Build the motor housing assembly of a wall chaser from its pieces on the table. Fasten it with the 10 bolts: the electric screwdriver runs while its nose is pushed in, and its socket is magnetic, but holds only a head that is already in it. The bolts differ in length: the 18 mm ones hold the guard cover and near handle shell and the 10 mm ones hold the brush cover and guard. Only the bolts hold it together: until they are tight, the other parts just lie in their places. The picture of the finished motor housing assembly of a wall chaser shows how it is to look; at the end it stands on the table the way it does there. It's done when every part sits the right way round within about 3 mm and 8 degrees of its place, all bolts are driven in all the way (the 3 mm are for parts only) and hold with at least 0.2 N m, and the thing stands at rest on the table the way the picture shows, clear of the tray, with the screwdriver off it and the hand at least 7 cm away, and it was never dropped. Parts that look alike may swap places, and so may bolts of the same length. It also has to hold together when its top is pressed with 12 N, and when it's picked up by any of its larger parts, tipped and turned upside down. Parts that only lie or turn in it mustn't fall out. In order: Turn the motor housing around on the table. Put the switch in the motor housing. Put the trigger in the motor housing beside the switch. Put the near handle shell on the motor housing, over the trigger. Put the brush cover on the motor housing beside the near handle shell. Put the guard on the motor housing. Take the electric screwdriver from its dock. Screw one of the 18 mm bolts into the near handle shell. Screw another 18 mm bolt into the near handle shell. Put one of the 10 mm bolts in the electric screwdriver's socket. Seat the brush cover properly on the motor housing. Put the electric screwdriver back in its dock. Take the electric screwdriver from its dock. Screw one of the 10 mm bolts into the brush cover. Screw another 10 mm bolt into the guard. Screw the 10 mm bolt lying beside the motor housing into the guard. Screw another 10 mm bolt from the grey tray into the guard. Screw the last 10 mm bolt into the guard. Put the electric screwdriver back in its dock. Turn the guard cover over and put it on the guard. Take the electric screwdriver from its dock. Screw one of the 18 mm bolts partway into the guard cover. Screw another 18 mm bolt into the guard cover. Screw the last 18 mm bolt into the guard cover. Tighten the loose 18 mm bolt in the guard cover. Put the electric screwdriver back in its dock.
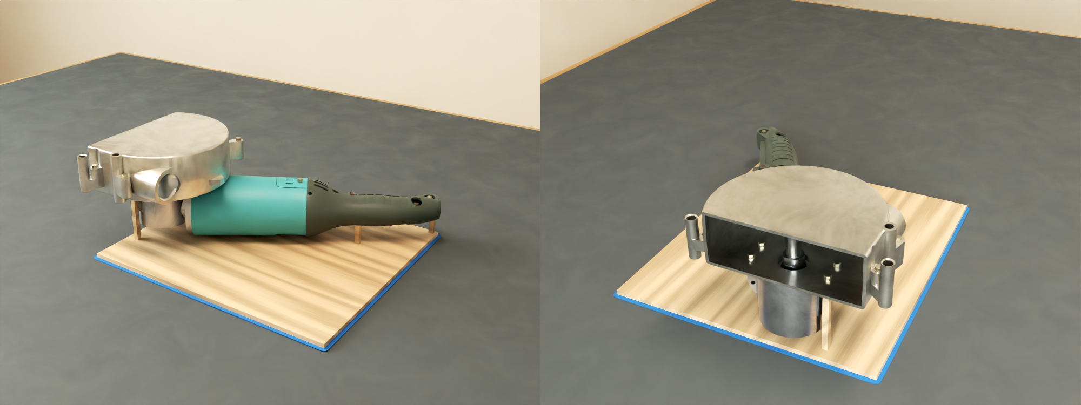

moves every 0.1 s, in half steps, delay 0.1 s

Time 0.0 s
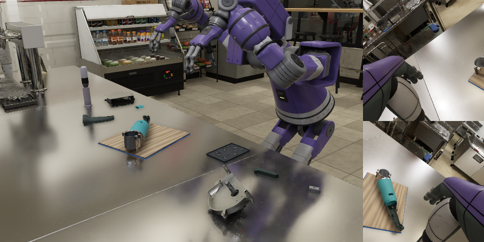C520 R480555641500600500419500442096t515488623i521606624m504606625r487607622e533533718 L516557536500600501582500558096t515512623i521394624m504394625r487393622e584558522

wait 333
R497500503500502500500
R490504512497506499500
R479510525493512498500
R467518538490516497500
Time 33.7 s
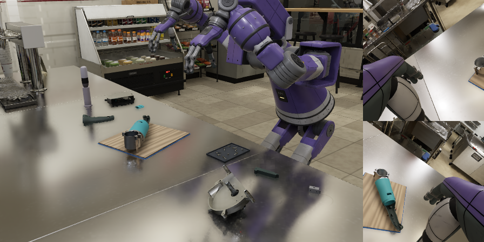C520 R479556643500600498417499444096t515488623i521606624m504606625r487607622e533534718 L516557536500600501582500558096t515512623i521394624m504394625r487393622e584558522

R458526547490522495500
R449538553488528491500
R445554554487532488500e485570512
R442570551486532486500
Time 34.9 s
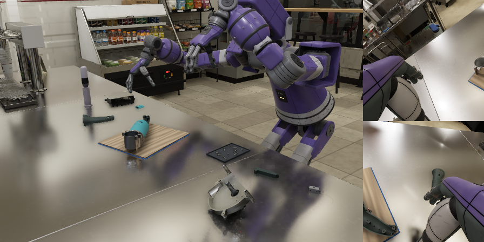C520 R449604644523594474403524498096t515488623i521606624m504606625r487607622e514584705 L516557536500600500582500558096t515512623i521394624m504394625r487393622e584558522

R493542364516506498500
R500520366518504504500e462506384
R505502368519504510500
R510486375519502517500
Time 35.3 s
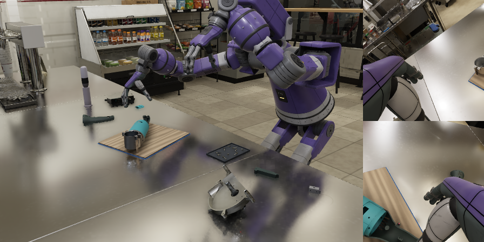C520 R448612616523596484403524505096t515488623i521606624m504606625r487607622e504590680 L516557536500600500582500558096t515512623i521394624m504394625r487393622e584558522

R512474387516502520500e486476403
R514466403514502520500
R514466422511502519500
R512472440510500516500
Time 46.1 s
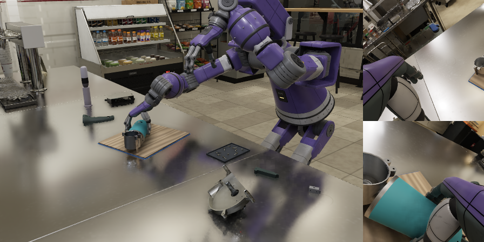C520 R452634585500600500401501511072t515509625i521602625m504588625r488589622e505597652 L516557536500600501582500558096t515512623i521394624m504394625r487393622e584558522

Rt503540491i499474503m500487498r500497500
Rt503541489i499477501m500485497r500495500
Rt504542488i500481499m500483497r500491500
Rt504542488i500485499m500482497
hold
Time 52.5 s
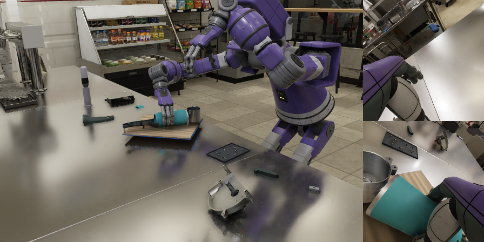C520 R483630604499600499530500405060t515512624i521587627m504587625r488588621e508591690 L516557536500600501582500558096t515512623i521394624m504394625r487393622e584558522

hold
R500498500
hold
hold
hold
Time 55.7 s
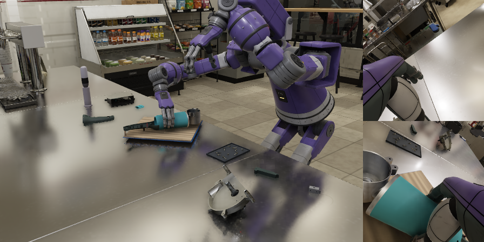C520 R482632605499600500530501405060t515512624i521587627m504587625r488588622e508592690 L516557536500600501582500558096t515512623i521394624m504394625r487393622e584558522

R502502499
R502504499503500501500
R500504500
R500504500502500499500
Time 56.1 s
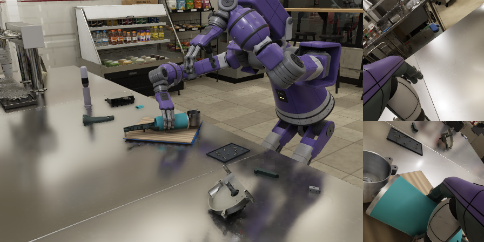C520 R483633605498600502530502405060t515512624i521587627m504587625r488588622e508592690 L516557536500600501582500558096t515512623i521394624m504394625r487393622e584558522

R499504498
R501504497
R502502499
hold
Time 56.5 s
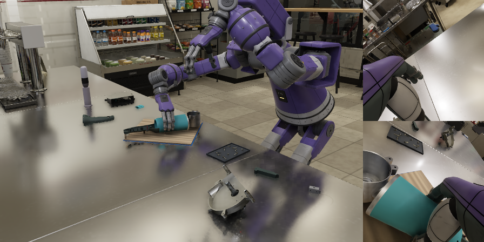C520 R483635604499600502530502405060t515512624i521587627m504587625r488588622e508593689 L516557536500600501582500558096t515512623i521394624m504394625r487393622e584558522

R503500501
hold
R502502499
R502504499t502541488
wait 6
Rt501540489i500488500m500483497
R502508499t500520497i500494500m500492499r500496500
Rt500499500i500500501m500500501r500501500
Ri500501500m500501500
Rt500499500i500502500m500502500r500502500
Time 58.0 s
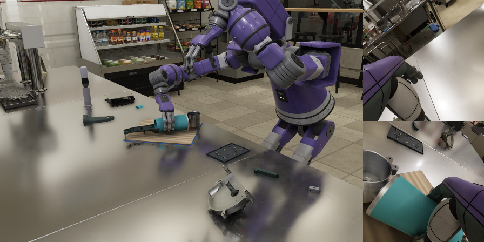C520 R483635604498600501530502405062t515511624i521588627m504588625r487588622e508593689 L516557536500600501582500558096t515512623i521394624m504394625r487393622e584558522

Ri500502500m500503500r500503500
R501502502500500500500t500498500i500503501m500504500r500504500
Rt500490499i500509499m500508500r500508500
Rt500483500i500513497m500512500r500513500
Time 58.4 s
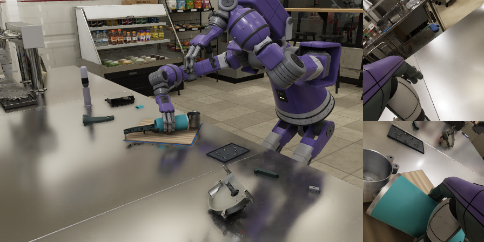C520 R483636604499600502530502405068t515509624i521593627m504591625r487592622e508594689 L516557536500600501582500558096t515512623i521394624m504394625r487393622e584558522

Rt500483499i500513496m500513500r500509500
Ri500508497r500508500
Ri500502499m500502499r500503500
Rm500499500r500501500
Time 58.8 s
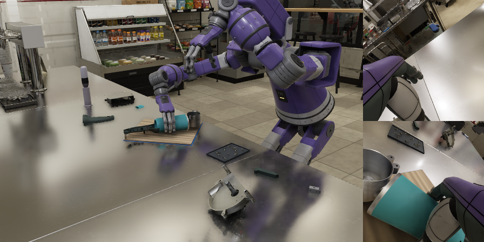C520 R483636604499600502530502405096t515490624i521607624m504606625r487606622e508594689 L516557536500600501582500558096t515512623i521394624m504394625r487393622e584558522

Ri500499501r500499500
hold
hold
hold
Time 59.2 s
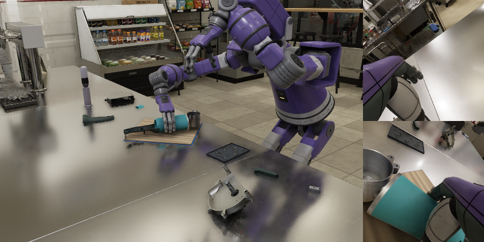C520 R483636604499600502530502405096t515489623i521606624m504604625r487605622e508594689 L516557536500600501582500558096t515512623i521394624m504394625r487393622e584558522

hold
hold
Ri500501500
hold
hold
hold
Ri500499500
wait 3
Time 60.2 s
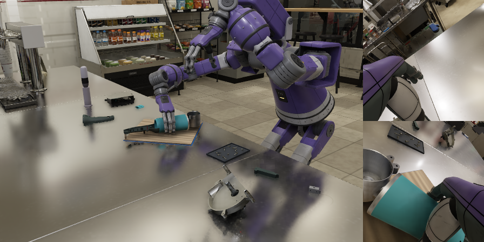C520 R483636604499600502530502405096t515489623i521604625m504604626r487605622e508594689 L516557536500600501582500558096t515512623i521394624m504394625r487393622e584558522

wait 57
R500490500
R500468500
R500440500
R500414500
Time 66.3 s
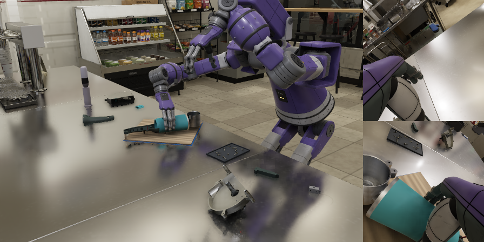C520 R483631604499600502530502405096t515489623i521604625m504604626r487605622e508593689 L516557536500600501582500558096t515512623i521394624m504394625r487393622e584558522

R500408500e487464494
R501426497
R499450498
R499478498
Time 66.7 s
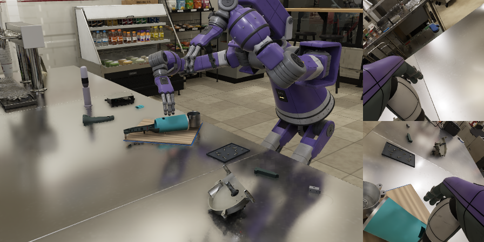C520 R483613604498600502530502405096t515489623i521604625m504604626r487605622e505586688 L516557536500600501582500558096t515512623i521394624m504394625r487393622e584558522

hold
hold
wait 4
B500502500
B500506500
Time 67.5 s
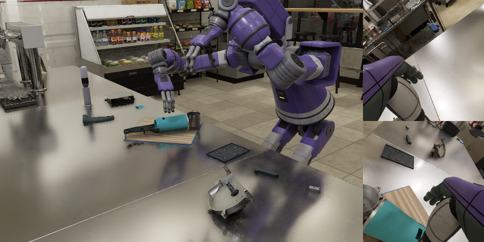C520 R483612604499600502530502405096t515489623i521604625m504604626r487605622e505585687 L516557536500600501582500558096t515512623i521394624m504394625r487393622e585558521

B500511500
B500516500
B500520500
B500523500
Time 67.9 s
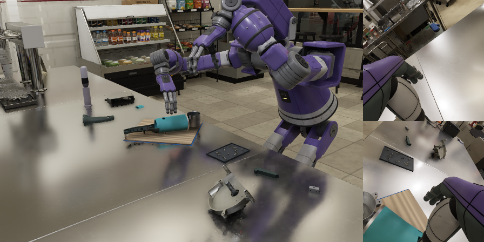C520 R486612600499600502530502405096t515489623i521604625m504604626r487605622e507585684 L519557532500600500582500558096t515512623i521394624m504394625r487393622e587558518

B500526501
B500529501
B500532500
B500535500
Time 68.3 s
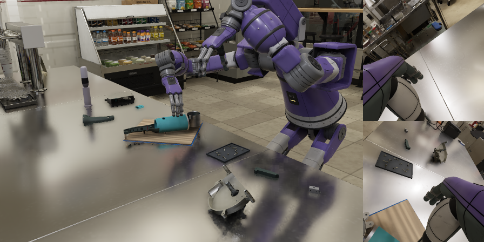C520 R493612590499600502530502405096t515489623i521604625m504604626r487605622e514585674 L526557522500600500581500558096t515512623i521394624m504394625r487393622e594558509

B500536500
B500537500
B500538500
B500538501
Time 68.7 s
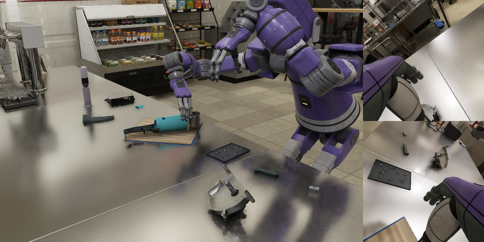C520 R503612575499600502530502405096t515489623i521604625m504604626r487605622e525585658 L536557507500600501581500558096t515512623i521394624m504394625r487393622e605558493

B500536501
B500536500
B500534500
B500533500
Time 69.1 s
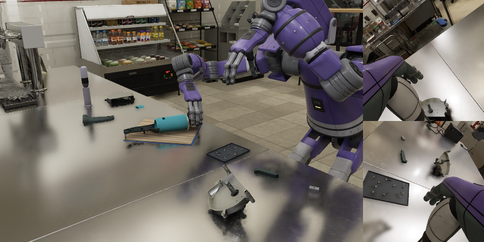C520 R512612564499600502530502405096t515489623i521604625m504604626r487605622e532585648 L544557496500600501581500558096t515512623i521394624m504394625r487393622e612558483

B500529501
B500526500
B500522500
B500519500
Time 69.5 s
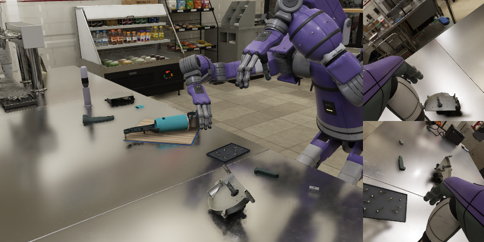C520 R519612553499600502530502405096t515489623i521604625m504604626r487605622e540585638 L552557486500600501581500558096t515512623i521394624m504394625r487393622e620558472

B500515501
B500511500
B500506500
hold
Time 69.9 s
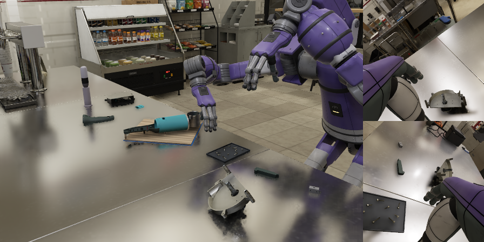C520 R523612548499600502531502405096t515489623i521604625m504604626r487605622e544585632 L556557480500600501581500558096t515512623i521394624m504394625r487393622e624558467

hold
hold
hold
hold
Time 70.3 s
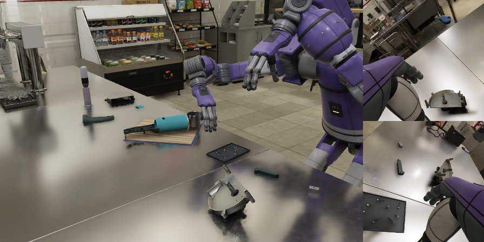C520 R522612548499600502531502405096t515489623i521604625m504604626r487605622e544585632 L555557481500600501581500558096t515512623i521394624m504394625r487393622e624558466

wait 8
Lm500502500
Li498500500m500519499r500511501
Li496500500m500544485r500542494
Li495500500m502554462r502563467
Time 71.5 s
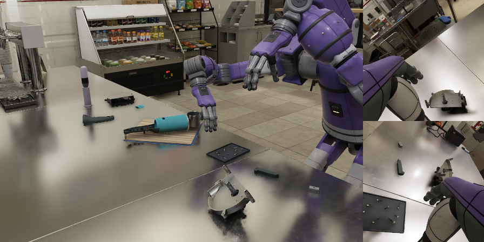C520 R523612548499600502531502405096t515489623i521604625m504604626r487605622e544585632 L556557481500600501581500558096t515512623i521394624m504400625r488396622e624558466

Lm502539457r503549448
Li498500500m502516471r502521457
Lr501502478
Lm500501494r500499492
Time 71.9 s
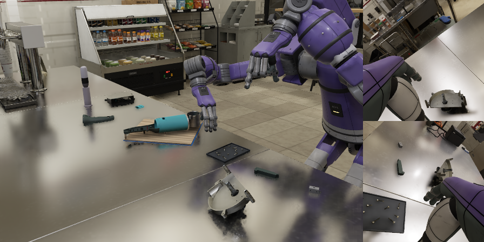C520 R523612548499600502531502405096t515489623i521604625m504604626r487605622e544585632 L556557481500600501581500558072t515512623i515395624m506456580r490460571e624558466

Lm500500495
Lr500500499
hold
hold
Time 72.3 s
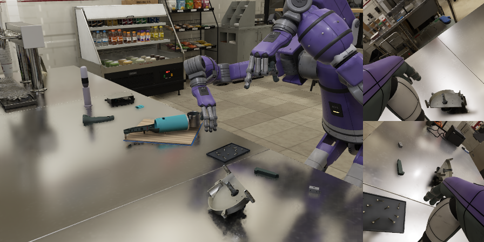C520 R523612548499600502531502405096t515489623i521604625m504604626r487605622e544585632 L556557481500600501581500558072t515512623i515394624m506456574r490460566e624558466

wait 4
L506506498500504500500t500496501i500504501
L518522498504512501500t500490502i500509502e528514477
L531542493509522501500t500489501i500512501e556522460
L546558487511532500500t500487500i500513500e585528447
L557572486515540501500t500490500i500511500e603538445
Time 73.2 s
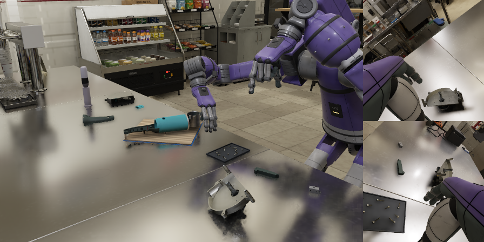C520 R523612548499600502531502405096t515489623i521604625m504604626r487605622e544585631 L559562480500600503586498551058t515503625i515404626m506456574r490460566e630561462

L561582486517542500500t500489500i500512500
L562578488517544500500t500489500i500505500
L560580489517544500500t500496500i500505500
L560584489517544500500t500497500i500503500
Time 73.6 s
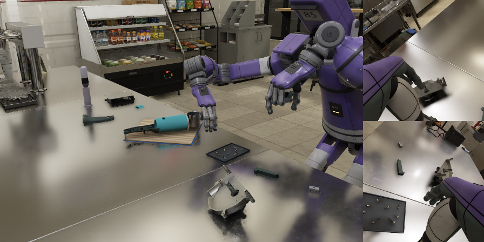C520 R522612548499600502531502405096t515489623i521604625m504604626r487605622e544585632 L574580478502599515598495518035t515488625i515418625m506456574r490460566e656576452

L560584489517544500500t500498500
L560580489515544501500t500502500i500501500
L562578488515544501500t500494499i500508499m500500499r500500499
L560582489515542501500t501484497i501517497m500500497r500500497
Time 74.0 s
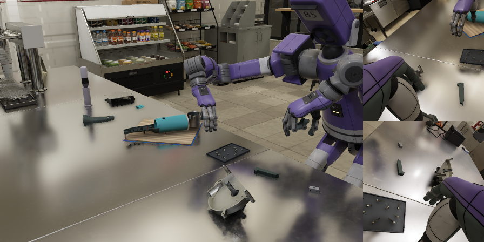C520 R523612548499600502531502405096t515489623i521604625m504604626r487605622e544585632 L585596476507597524599496488033t515487625i515421625m506456574r490460566e670584452

L554584491515538501500t500498500i500499500m500500501r500500501
L545588494513532500500m500500501r500500501
L526590495508522499500t499508501m500500502
L509586497502512499500
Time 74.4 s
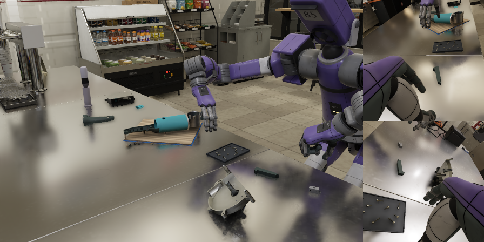C520 R523612548499600502531502405096t515489623i521604625m504604626r487605622e544585632 L598616474514594532591500459028t515483624i515424625m506456574r490460566e683593455

L500570500
L498546501
L500524500
L500506500500500500500
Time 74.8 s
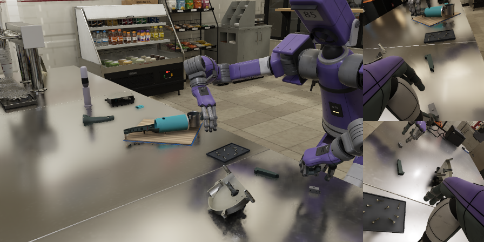C520 R522612548499600502531502405096t515489623i521604625m504604626r487605622e544585632 L598630474515594532590500456030t515485624i515422625m506457574r490460566e683597456

hold
hold
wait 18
L500510500
L501532502
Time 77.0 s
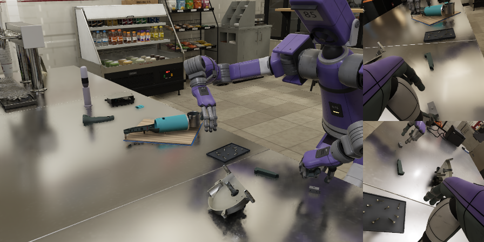C520 R523612548499600502531502405096t515489623i521604625m504604626r487605622e544585631 L598630474515594532590500456030t515485624i515422625m506457574r490460566e683597456

L501546504499500503500
L502540506
L502528506
L501514504
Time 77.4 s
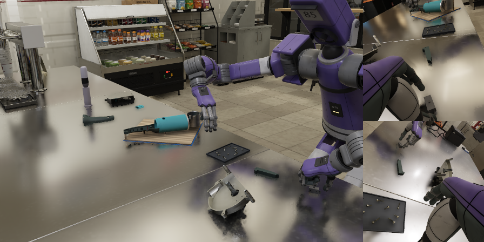C520 R523612548499600502531502405096t515489623i521604625m504604626r487605622e544585631 L599638475514594531590501456030t515485624i515422625m506457574r490460566e684600458

L501508502
L503504501
hold
hold
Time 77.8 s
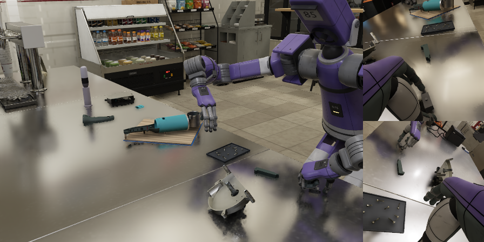C520 R522612548499600502531502405096t515489623i521604625m504604626r487605622e544585631 L599640475514594531590501456030t515485624i515422625m506457574r490460566e685600458

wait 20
Lt500497500i500502500
Lt500494500i500504500
Li500504500
Lt500496500i500505500
